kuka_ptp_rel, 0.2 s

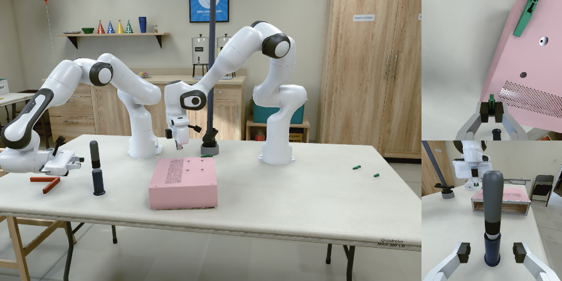R joints -19 50 -9 89 53 117 -153, 577 -427 138, -33 94 -9, 94 33 0, 59. L joints -3 26 59 129 -33 44 -160, 354 -75 152, -1 4 -100, 86 51 1, 9. Camera 1748 316 617, -94 -17 -29, -17 99 -1

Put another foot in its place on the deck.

L: PTP_REL {A1 3.94, A2 5.22, A3 -1.83, A4 -5.68, A5 -3.58, A6 2.76, A7 -5.63}
L: GRIP(0.0)
